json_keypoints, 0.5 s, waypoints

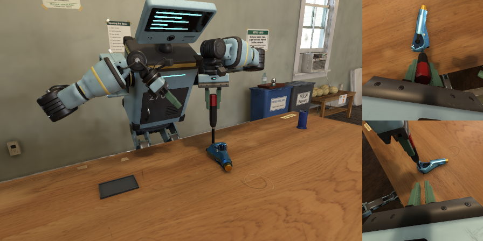R 443 -102 974, 27 58 -77, 91 -42 0, 12. L 484 30 957, 2 -1 -100, -50 -87 0, 28. Base. Camera 1115 -438 1143, -85 44 -29, 47 88 -5
{"right": {"points": [410.7, -172.0, 1066.6, 428.4, -95.6, 974.4, 457.0, -108.9, 974.3]}, "left": {"points": [482.2, 31.4, 1077.3, 472.5, 9.6, 957.4, 496.1, 50.9, 957.4]}, "base": [0.0, 0.0, 0.000]}

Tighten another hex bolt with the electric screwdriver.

{"right": {"points": [411.1, -171.3, 1066.4, 428.8, -94.9, 974.2, 457.5, -108.3, 974.1]}, "left": {"points": [483.1, 31.8, 1071.7, 478.2, 22.3, 951.7, 488.9, 40.9, 951.7]}, "base": [-0.1, 0.0, 0.000]}
